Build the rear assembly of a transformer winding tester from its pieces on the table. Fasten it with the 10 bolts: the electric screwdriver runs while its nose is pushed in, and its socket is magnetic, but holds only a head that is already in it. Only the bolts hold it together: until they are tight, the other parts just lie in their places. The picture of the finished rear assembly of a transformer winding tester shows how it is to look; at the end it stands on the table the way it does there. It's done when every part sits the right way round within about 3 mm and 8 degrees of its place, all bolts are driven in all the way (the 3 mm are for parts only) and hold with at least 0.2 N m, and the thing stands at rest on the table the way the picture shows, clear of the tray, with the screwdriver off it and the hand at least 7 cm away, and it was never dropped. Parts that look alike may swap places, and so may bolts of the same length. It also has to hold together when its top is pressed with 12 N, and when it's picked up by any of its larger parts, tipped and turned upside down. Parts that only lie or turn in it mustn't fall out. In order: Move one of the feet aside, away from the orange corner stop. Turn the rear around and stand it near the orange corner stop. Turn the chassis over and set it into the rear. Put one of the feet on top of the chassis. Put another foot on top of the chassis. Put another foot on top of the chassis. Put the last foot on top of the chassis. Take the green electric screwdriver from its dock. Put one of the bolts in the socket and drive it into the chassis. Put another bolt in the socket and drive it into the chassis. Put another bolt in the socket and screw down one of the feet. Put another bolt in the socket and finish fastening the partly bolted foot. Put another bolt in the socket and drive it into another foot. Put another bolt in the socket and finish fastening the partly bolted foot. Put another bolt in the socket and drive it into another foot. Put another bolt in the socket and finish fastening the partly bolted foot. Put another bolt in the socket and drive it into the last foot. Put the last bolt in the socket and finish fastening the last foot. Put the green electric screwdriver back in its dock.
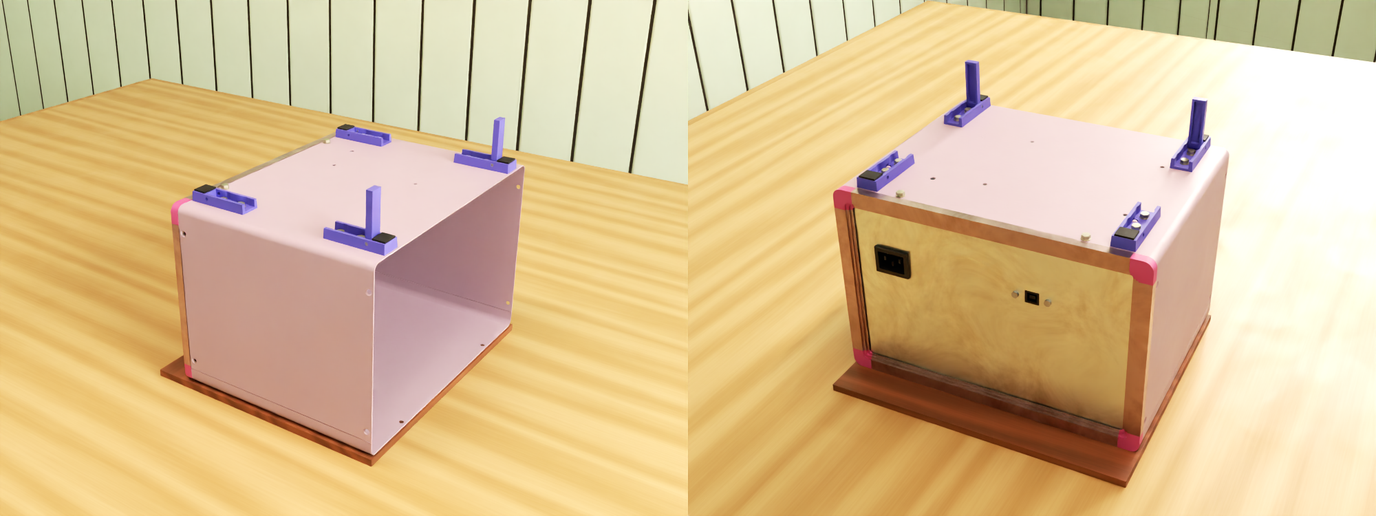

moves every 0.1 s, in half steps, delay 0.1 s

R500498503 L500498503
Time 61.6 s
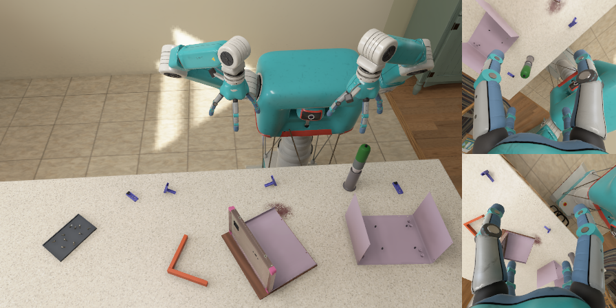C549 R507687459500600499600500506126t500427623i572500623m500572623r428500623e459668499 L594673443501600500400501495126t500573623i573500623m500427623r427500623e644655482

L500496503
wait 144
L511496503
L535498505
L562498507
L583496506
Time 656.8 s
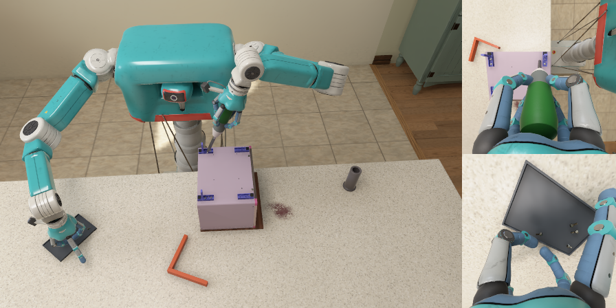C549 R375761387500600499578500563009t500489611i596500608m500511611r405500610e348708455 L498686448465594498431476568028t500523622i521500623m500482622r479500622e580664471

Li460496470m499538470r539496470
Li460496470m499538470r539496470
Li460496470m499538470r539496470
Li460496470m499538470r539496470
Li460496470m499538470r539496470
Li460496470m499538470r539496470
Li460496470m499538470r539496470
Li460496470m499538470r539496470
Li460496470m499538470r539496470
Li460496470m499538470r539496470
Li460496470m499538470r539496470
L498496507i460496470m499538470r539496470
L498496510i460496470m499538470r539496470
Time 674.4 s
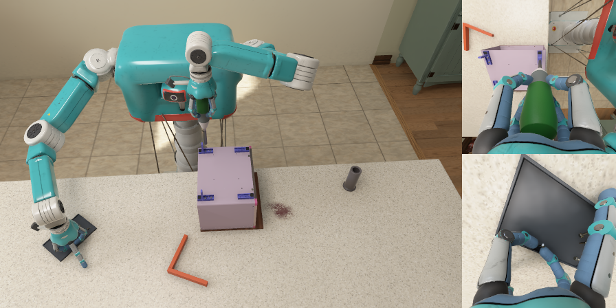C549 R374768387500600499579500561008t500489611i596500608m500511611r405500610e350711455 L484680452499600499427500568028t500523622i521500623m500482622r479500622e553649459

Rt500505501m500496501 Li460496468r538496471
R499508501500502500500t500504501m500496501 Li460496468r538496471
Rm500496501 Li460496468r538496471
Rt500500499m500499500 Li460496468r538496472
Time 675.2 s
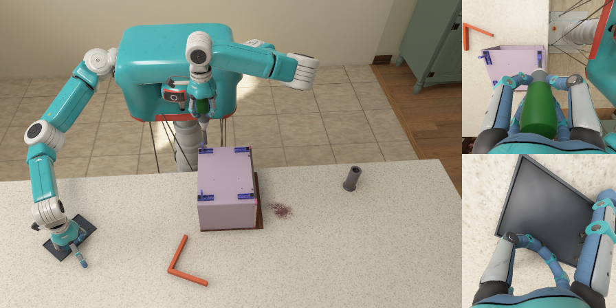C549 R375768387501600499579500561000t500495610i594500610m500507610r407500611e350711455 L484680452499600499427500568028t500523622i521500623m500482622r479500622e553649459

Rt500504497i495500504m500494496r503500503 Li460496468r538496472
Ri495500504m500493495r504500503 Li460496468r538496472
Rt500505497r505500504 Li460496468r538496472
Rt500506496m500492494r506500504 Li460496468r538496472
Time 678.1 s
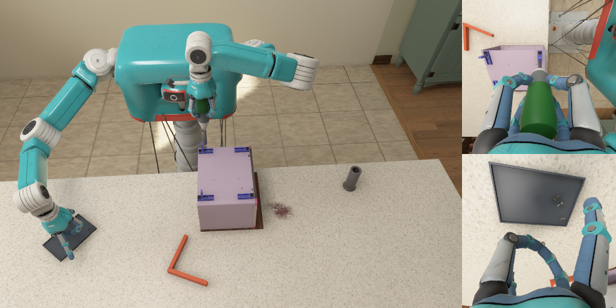C549 R379750388519598501596482523000t500496611i582500618m500507611r417500619e348709456 L484680452499600499427500568028t500523622i521500623m500482622r479500622e553649459

R548464518513550479500 Li460496468r538496472
R549470519516548479500i497500502 Li460496468r538496472
R549474522520548478500i497500502 L497484500499500504500i460496468r538496472e504484510
R552478525522548479500i497500502 L494462494497500511500i460496468r538496472e510468521
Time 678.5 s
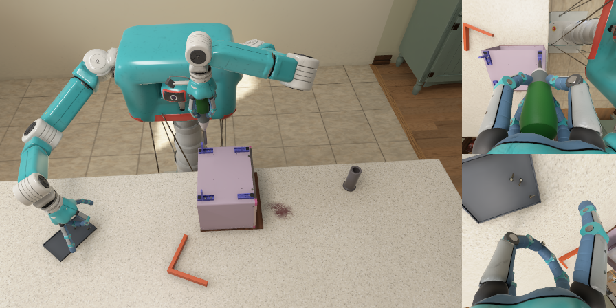C549 R390743392534594502593467485000t500496611i578500620m500507611r417500619e348711456 L484680452499600499427500568028t500523622i521500623m500482622r479500622e553649459

R555484528523546478500t500505496 L486458477493502521500i460496468r538496472
R557490531523546478500 L474480456487506532500i460496468r538496472
R559496526527544479500 L467516440484506535500i460496468r538496472
R560498522530544479500 L466542441485506531500i460496468r538496472
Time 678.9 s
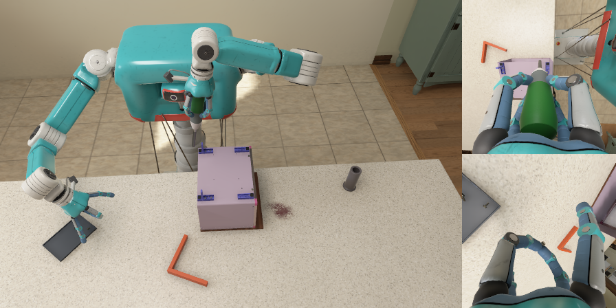C549 R402740398549587503575459449000t500496611i576500622m500507611r417500619e349717458 L479675445480598492430491570028t500523622i521500623m500482622r479500622e555647461

R559498521530542479500m500491493 L464562451488504528500i460496468r538496472e516554485
R559502521530540479500 L461574460490504524500i460496468r538496472
R558504522533540479500 L461580460488504522500i460496468r538496472
R556504524534538478500 L461578457488504522500i460496468r538496472
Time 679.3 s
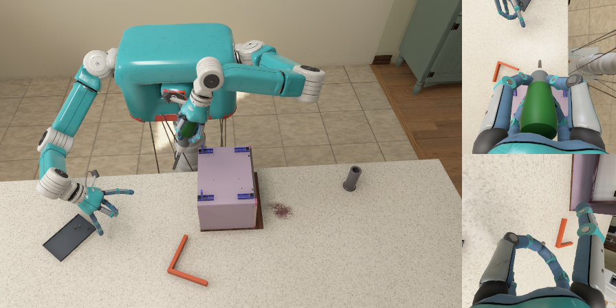C549 R416741402563578504549465420000t500496611i575500622m500507611r417500619e353724460 L471690433462591485434485574028t500523622i521500623m500482622r479500622e559659457

R546502522536536479500e511532517 L462574458488504522500i460496468r538496472
R538502522537534481500 L462566464488504522500i460496468r538496472
R529502519534530481500 L462550467490502521500i460496468r538496472
R522498515529524483500 L462532467491502520500i460496468r538496472
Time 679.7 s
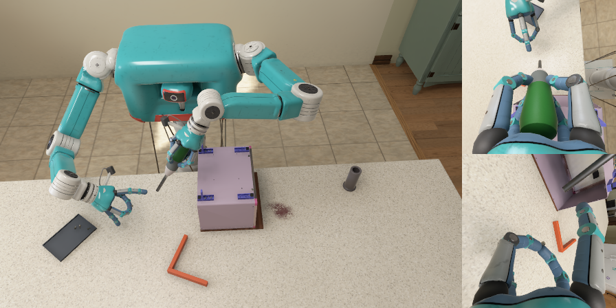C549 R426741406575566505521484404000t500496611i575500622m500507611r417500619e355731464 L463706424447582479439481577028t500523622i521500623m500482622r479500622e559673454

R514496509524518488500 L465512470493502515500i460496468r538496472
R508494506519514490500 L471500478i460496468r538496472
R504496504513510493500 L480492488i460496468r538496472
R503496503 Li460496468r538496472
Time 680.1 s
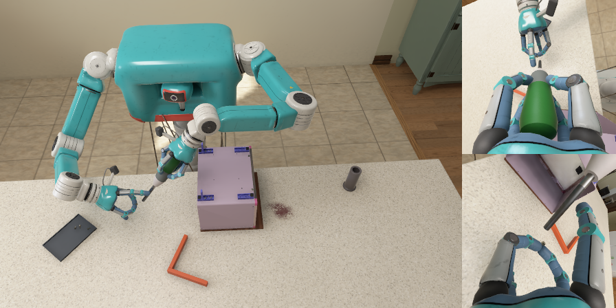C549 R429741407581558505507499400000t500496611i575500622m500507611r417500619e357735466 L455709417440577477441478578028t500523622i521500623m500482622r479500622e556680452

Li460496468r538496472
Li460496468r538496472
Li460496468r538496472
Li460496468r538496472
L501496501i460496468r538496472
Li460496468r538496472
Li460496468r538496472
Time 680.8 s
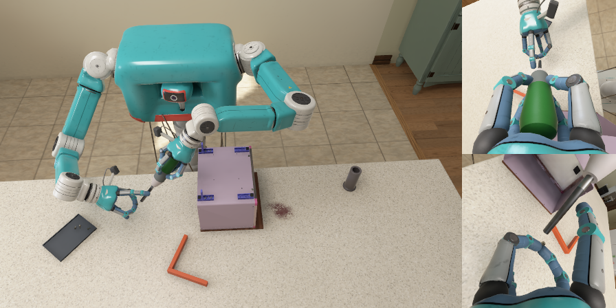C549 R429741407582558505506500400000t500496611i575500622m500507611r417500619e357736467 L455709417441577477441479578028t500523622i521500623m500482622r479500622e554680452

Li460496468r538496472
Li460496468r538496472
Li460496468r538496472
Li460496468r538496472
Li460496468r538496472
Li460496468r538496472
Li460496467r538496472
Li460496467r538496472
Li460496467r538496472
Li460496468r538496472
Li460496468r538496472
Li460496468r538496472
Li460496468r538496472
Li460496468r538496472
Li460496468r538496472
Li460496468r538496472
Li460496468r538496472
Li460496468r538496472
Li460496468r538496472
Li460496468r538496472
Li460496468r538496472
Li460496468r538496472
Li460496467r538496472
Rm500490492 Li460496467r538496472
Li460496468r538496472
Li460496468r538496472
R500496503501498501500 Li460496468r538496472
R504496504504496501500 Li460496467r538496472
R510496504506492503500 Li460496467r538496472
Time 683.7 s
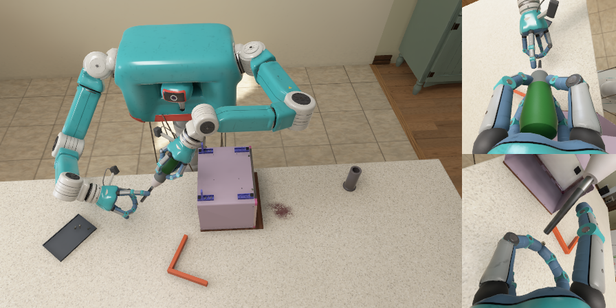C549 R429741408581558507507501400000t500496611i575500622m500507611r417500619e357736466 L455709417441577477441479578028t500523622i521500623m500482622r479500622e554680452

R511498506507490504500t500505497 Li460497468r538496472
R511496506507490502500 Li460497468r538496472
R508494506504494501500 Li460497468r538496472
R507492504 Li460497467r538496472
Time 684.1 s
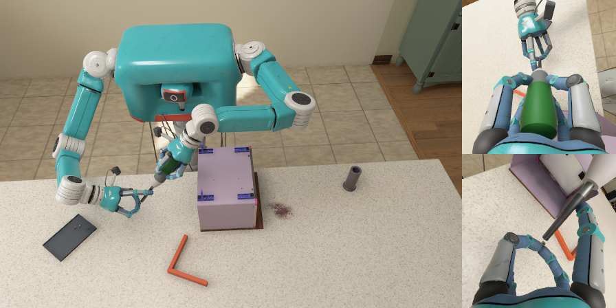C549 R431741409580559515514506401000t500496611i575500622m500507611r417500619e360734463 L455709417441577477441478578028t500523622i521500623m500482622r479500622e554680452

R504488504 Li460497467r538496472
Li460497468r538496472
R501492504 Li460496468r538496472
R503494506 Li460496468r538496472
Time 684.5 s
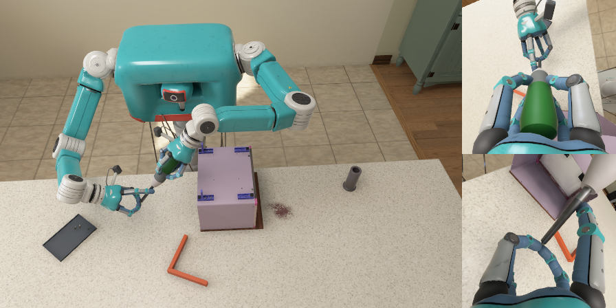C549 R432740409579559515514507401000t500496611i575500622m500507611r417500619e360733463 L455709417441577476441479578028t500523622i521500623m500482622r479500622e554680452

Li460497468r538496472
R501496504 Li460497468r538496472
R500496506 Li460497468r538496472
R500496506 Li460497468r538496472
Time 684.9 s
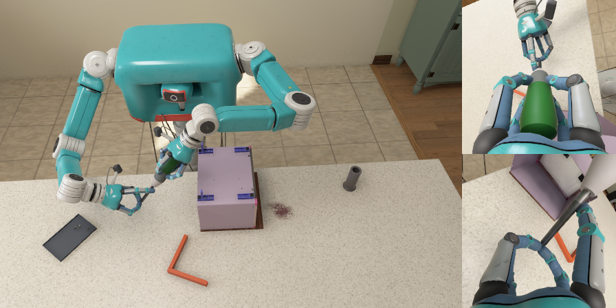C549 R432739410579559515514507401000t500496611i575500622m500507611r417500619e360733463 L455709417441577477441478578028t500523622i521500623m500482622r479500622e555680452

R501496504 Li460497468r538496472
R503494506 Li460497468r538496472
R503494503 Li460497468r538496472
R503492500 Li460497468r538496472
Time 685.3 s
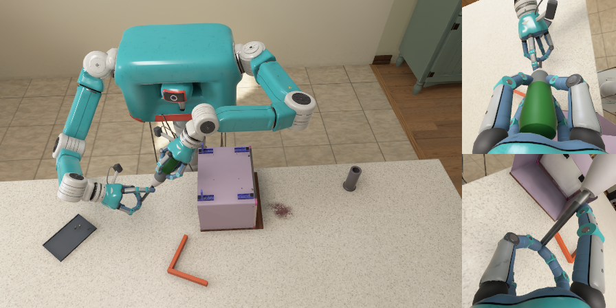C549 R432739410579559515514507401000t500496611i575500622m500507611r417500619e360733463 L455709417440577477441478578028t500523622i521500623m500482622r479500622e555680452

R504492499 Li460497468r538496472
R503492500501496501500t500505496 Li460497468r538496472
R503494500508486503500 Li460497468r538496472
R501494501513482504500 Li460497468r538496472
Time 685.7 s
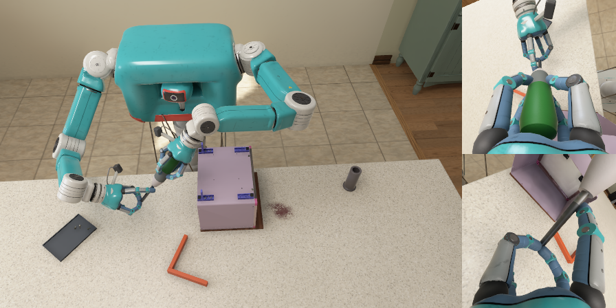C549 R432739410578560518516508402000t500496611i575500622m500507611r417500619e361733462 L455708417441577476441478578028t500523622i521500623m500482622r479500622e555680452

R501494501503498500500 Li460497468r538496472
R501494504486518494500 Li460497468r538496472
R501494507478526491500 Li460497468r538496472
R501494504479526493500 Li460497468r538496472
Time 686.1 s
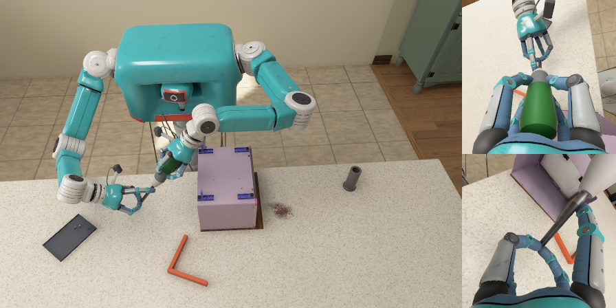C549 R433739410580559514513506401000t500496611i575500622m500507611r417500619e361732462 L455708417441577476441479578028t500523622i521500623m500482622r479500622e555679452

R501496501487516496500 Li460497468r538496472
R499498501 Li460497468r538496472
Li460497468r538496472
Lt500475486i460497468r538496472
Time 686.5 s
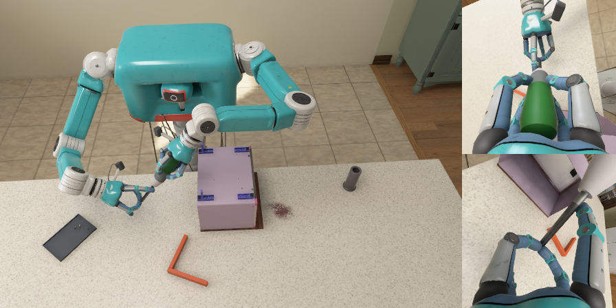C549 R433739409582557502504498400000t500496611i575500622m500507611r417500619e358737467 L455709417441577477441479578028t500523622i521500623m500482622r479500622e555680452

Li460497468r538496472
Li460497468r538496472
R501496501 Li460497468r538496472
Li460497468r538496472
R500498503 Li460497468r538496472
R497500503 Li460497468r538496472
Li460497468r538496472
Li460497468r538496472
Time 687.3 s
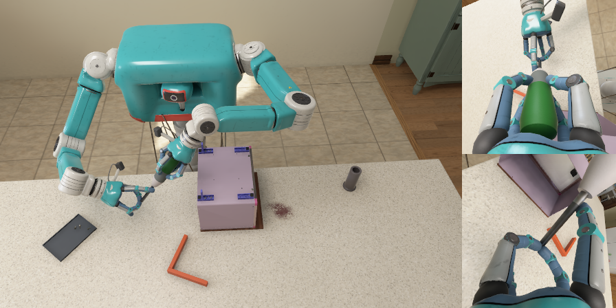C549 R432739409582557502504498400000t500496611i575500622m500507611r417500619e358737468 L455709417441577477441479578028t500523622i521500623m500482622r479500622e554680452

R499498501 Li460497468r538496472
Li460497468r538496472
Li460497468r538496472
Li460497468r538496472
Li460497468r538496472
R501496501 Li460497468r538496472
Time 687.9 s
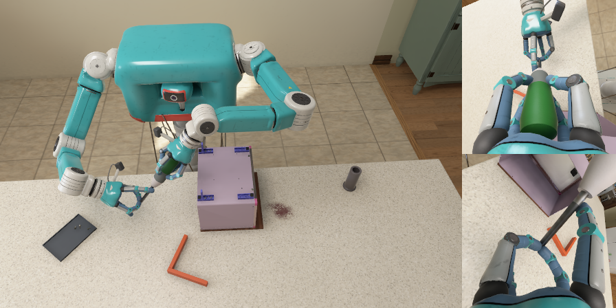C549 R432739409582557502504498400000t500496611i575500622m500507611r417500619e358737468 L455709417440577477441478578028t500523622i521500623m500482622r479500622e554680452

Li460497468r538496472
R503496503 Li460497468r538496472
Rt500503498m500494496r499500499 Li460497468r538496472
Rt500501500m500499500r499500500 Li460497468r538496472
Rt500499500m500501500 Li460497468r538496472
Rt500497500m500503500r499500499 Li460497468r538496472
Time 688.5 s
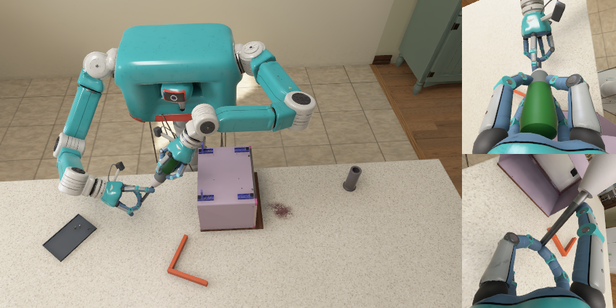C549 R433739409582557502504498400000t500496611i575500622m500507611r418500620e358737467 L455709417441577476441479578028t500523622i521500623m500482622r479500622e554680452

Rt500495500m500504500 Li460497468r538496472
Rt500492500i505500498m500506500r497500498 Li460497468r538496472
Rt500492500i512500494m500504500r492500494 Li460497468r538496472
Rt500496500i515500491r490500493 Li460497468r538496472
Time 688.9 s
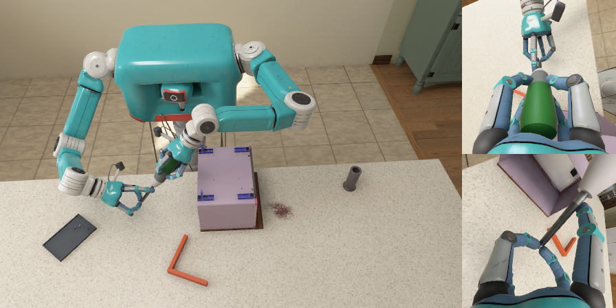C549 R433739409582557502504498400006t500491611i576500622m500510611r417500619e358737467 L455709417441577477441479578028t500523622i521500623m500482622r479500622e554680452

Ri512500492r490500493 Li460497468r538496472
Rt500501500i508500494r493500494 Li460497468r538496472
R499498501i508500494 Li460497468r538496472
R497500500i507500494r497500497 Li460497468r538496472
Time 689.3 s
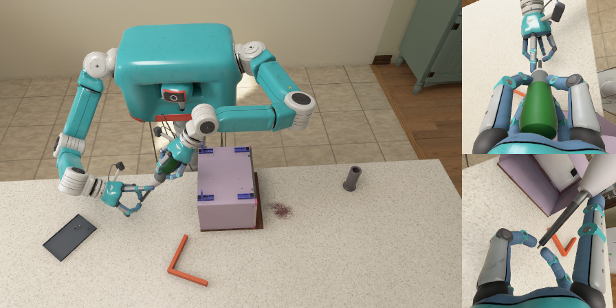C549 R433739409582557502504498400013t500487611i589500615m500513611r406500611e358737467 L455709417440577477441478578028t500523622i521500623m500482622r479500622e554680452

R493502501r498500498 Li460497468r538496472
R487504501i504500496r498500498 Li460497468r538496472
R484506498i502500498 Li460497468r538496472
R484508498r496500496 Li460497468r538496472
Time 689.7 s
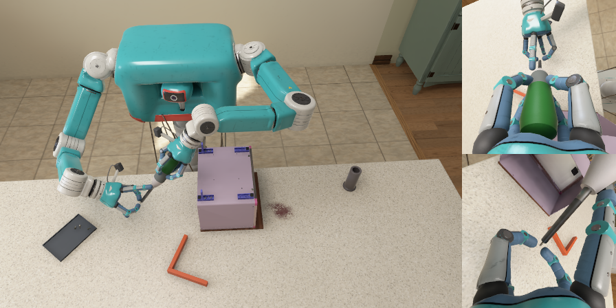C549 R431740409582557502504498400012t500487611i595500609m500513611r408500612e357737468 L455709417441577477441478578028t500523622i521500623m500482622r479500622e554680452

R489504500 Li460497468r538496472
Li460497468r538496472
R499498501 Li460497468r538496472
Li460497468r538496472
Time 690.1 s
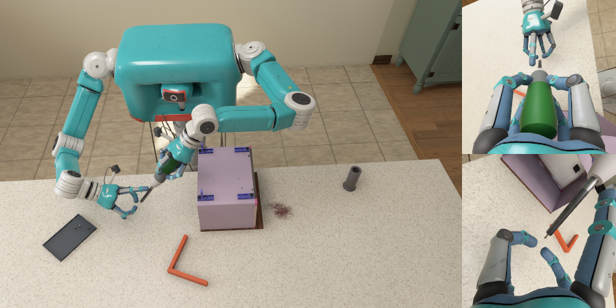C549 R429742408582557502504498400012t500487611i596500609m500513611r408500612e356737469 L455709417441577477441478578028t500523622i521500623m500482622r479500622e554680452

Li460497468r538496472
Li460497468r538496472
Li460497468r538496472
Li460497468r538496472
Li460497468r538496472
Li460497468r538496472
Li460497468r538496472
Li460497468r538496472
Li460497468r538496472
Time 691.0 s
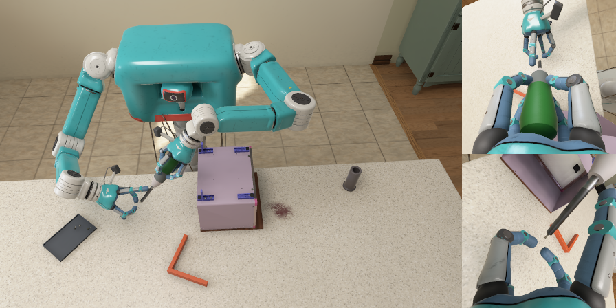C549 R429742408582557502504498400012t500487611i596500609m500513611r408500612e356737469 L455709417441577477441478578028t500523622i521500623m500482622r479500622e554680452

Li460497468r538496472
Li460497468r538496472
Li460497468r538496472
Li460497468r538496472
Li460497468r538496472
Li460497468r538496472
Li460497468r538496472
Li460497468r538496472
Li460497468r538496472
Li460497468r538496472
Li460497468r538496472
Li460497468r538496472
Li460497468r538496472
Li460497468r538496472
Li460497468r538496472
Li460497468r538496472
Li460497468r538496472
Li460497468r538496472
Li460497468r538496472
Li460497468r538496472
Li460497468r538496472
Li460497468r538496472
Li460497468r538496472
Li460497468r538496472
Li460497468r538496472
Li460497468r538496472
Li460497468r538496472
Li460497468r538496472
Li460497468r538496472
Li460497468r538496472
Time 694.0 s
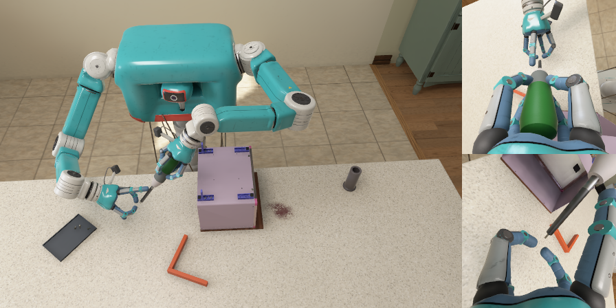C549 R429742408582557502504498400012t500487611i596500609m500513611r408500612e356737469 L455709417441577477441478578028t500523622i521500623m500482622r479500622e554680452

Li460497468r538496472
Li460497468r538496472
Li460497468r538496472
R491490503t500505500m500495500 L510486504i460497468r538496472
R473478501499500501500 L530472508501500499500i460497468r538496472
R456474498494498511500t500505500m500495500 L551454509504500496500i460497468r538496472
R448482498487490527500t500505500m500495500 L569438508506498494500i460497468r538496472
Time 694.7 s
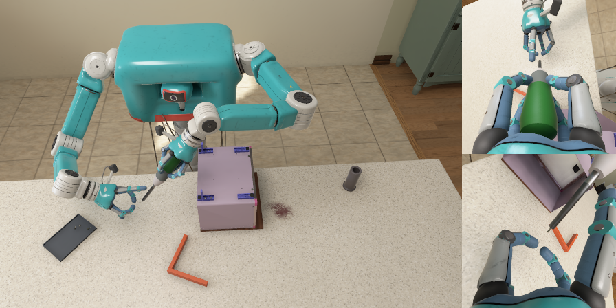C549 R426740408582558502504498400006t500491612i596500609m500510611r408500612e355737469 L458707417441577477441478578028t500523622i521500623m500482622r479500622e557679452

R443494496484484538500t500505500m500495500 L579432504507498493500i460497468r538496472
R439510495484482544500t500502499m500498499 L583434500509500492500i460497468r538496472
R435524493482482545500t500507494i498500502m500489492r497500498 L583438497509500492500i460497468r538496472
R434534492484480544500t500513488i495500504m500481482r499500500 L586440494507498493500i460497468r538496472
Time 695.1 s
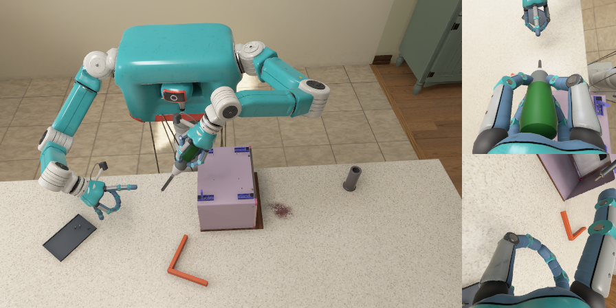C549 R414740407565576502515490402000t500495612i596500609m500506612r408500612e348728465 L474694418445581481439477576028t500523622i521500623m500482622r479500622e566672458

R434544492487478544500t500517483m500476474r503500502 L588442493507498493500i460497468r538496472
R432552493488478545500t500517484i495500504r506500504 L592444492507498493500i460497468r538496472
R436552495491478545500t500516485i495500504r506500504 L594448490507498493500i460497468r538496472e526474527
R446542493492480541500i495500504m500477476r503500502 L592452489507498493500i460497468r538496472
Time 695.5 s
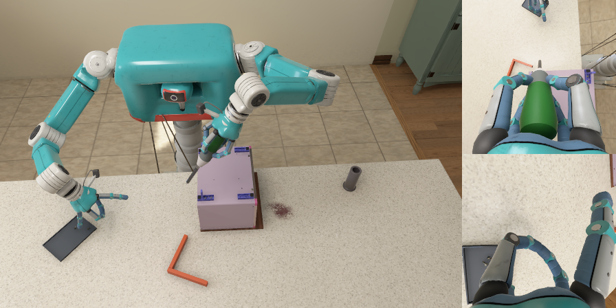C549 R398751405536593501534487407000t500497610i591500612m500504610r411500615e344722465 L493683417450585485437476574028t500523622i521500623m500482622r479500622e573666464

R458532494494482537500i494500504 L594458487509498492500i460497468r538496472
R470524495497484531500i494500504r499500499 L595462486510498490500i460497468r538496472
R482516495498486524500i494500504m500476475 L595476486509498489500i460497468r538496472
R490508498500488520500i494500503 L589500486510498487500i460497468r538496472
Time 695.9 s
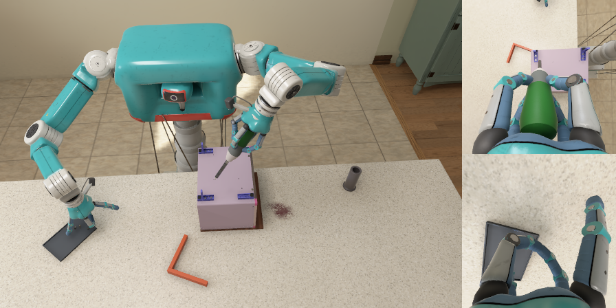C549 R388759403510600500550495413000t500497610i585500617m500505610r418500619e343719463 L514674414455589490435475572028t500523622i521500623m500482622r479500622e576662468

R494502500500492514500i495500503 L567526488512498486500i460497468r538496472
R497500500 L530546491510498487500i460497468r538496472
Ri496500502 L502550493506498492500i460497468r538496472
Ri498500501 L489540497i460497468r538496472
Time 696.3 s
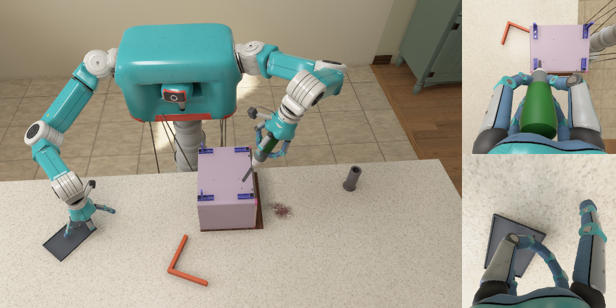C549 R386761402499600500555500417000t500497610i580500620m500504610r419500620e345717461 L528680411463593496432476569028t500523622i521500623m500482622r479500622e577663469

L490522501i460497468r538496472
Ri499500500 L494506503i460497468r538496472
Li460497468r538496472
Ri499500500 Li460497468r538496472
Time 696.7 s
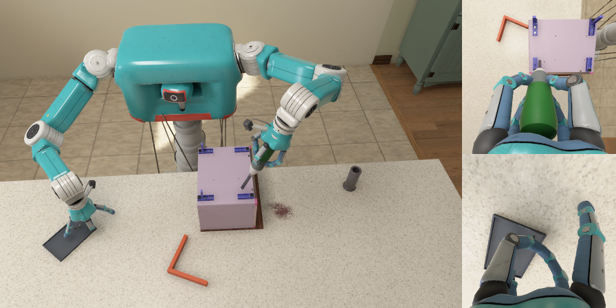C549 R386761403499600500555500417000t500497610i577500621m500504610r419500620e345717461 L526686410465594497431476568028t500523622i521500623m500482622r479500622e578666468

Ri499500500 Li460497468r538496472
Li460497468r538496472
Li460497468r538496472
Li460497468r538496472
Li460497468r538496472
Li460497468r538496472
Li460497468r538496472
Li460497468r538496472
Li460497468r538496472
Li460497468r538496472
Li460497468r538496472
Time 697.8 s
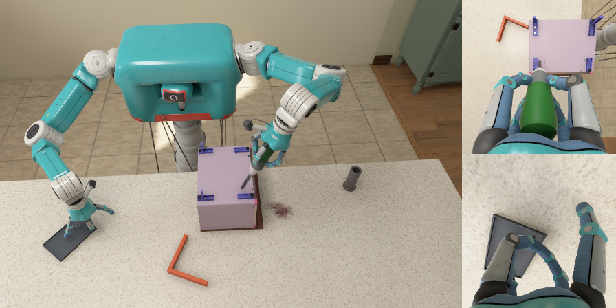C549 R386761403499600500555500416000t500497610i575500622m500504610r419500620e345717461 L526686410465594497431476568028t500523622i521500623m500482622r479500622e578666468

Li460497468r538496472
Li460497468r538496472
Li460497468r538496472
Li460497468r538496472
L501496501i460497468r538496472
L500496497i460497468r538496472
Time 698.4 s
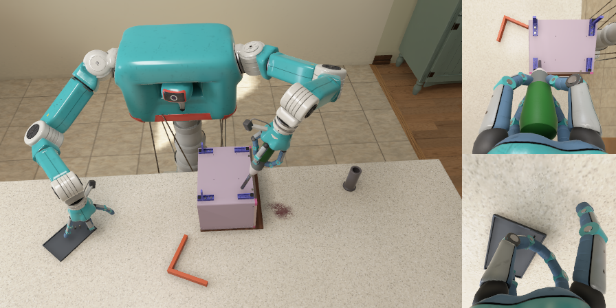C549 R386761403500600500555500416000t500497610i575500622m500504610r419500620e345717461 L526686410465594497431476568028t500523622i521500623m500482622r479500622e578666468

L500498494i460497468r538496472
L500498492i460497468r538496472
L500498492i460497468r538496472
L500498492i460497468r538496472
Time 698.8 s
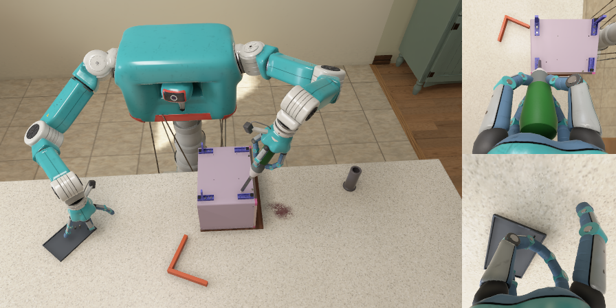C549 R386761403500600500555500416000t500497610i575500622m500504610r419500620e345717461 L526687409465593497431476568028t500523622i521500623m500482622r479500622e577666468

L499500493i460497468r538496472
L497502494i460497468r538496472
L497502497i460497468r538496472
L499502501i460497468r538496472
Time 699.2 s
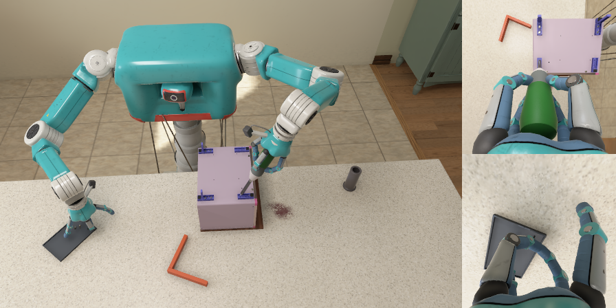C549 R386761403500600500555500416000t500497610i575500622m500504610r419500620e345717461 L526688406465594497431476568028t500523622i521500623m500482622r479500622e576666466

L500502503i460497468r538496472
L500500503i460497468r538496472
L500498503i460497468r538496472
L500498503i460497468r538496472
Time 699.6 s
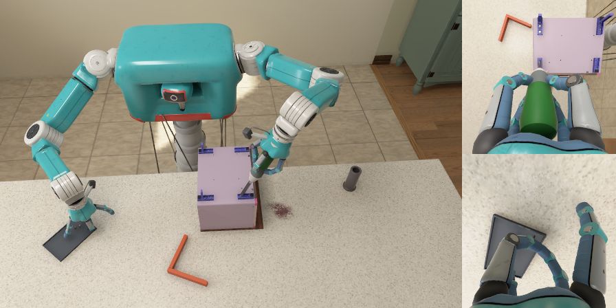C549 R386761403499600500555500416000t500497610i575500622m500504610r419500620e345717461 L526689406465594497431476568028t500523622i521500623m500482622r479500622e576667466

L500498503i460497468r538496472
Li460497468r538496472
L500496503i460497468r538496472
L500498503i460497468r538496472
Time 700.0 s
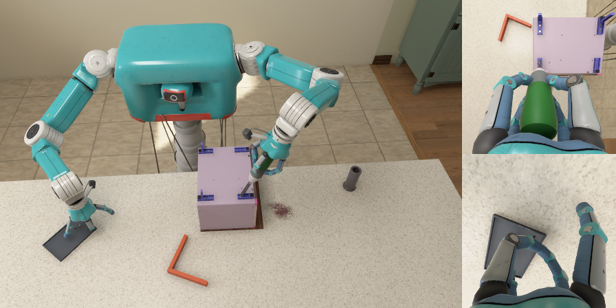C549 R386761403499600500555500416000t500497610i575500622m500504610r419500620e345717461 L526690406465594497431476568028t500523622i521500623m500482622r479500622e576668466

Li460497468r538496472
L500494503i460497468r538496472
Li460497468r538496472
Li460497468r538496472
Li460497468r538496472
Li460497468r538496472
Li460497468r538496472
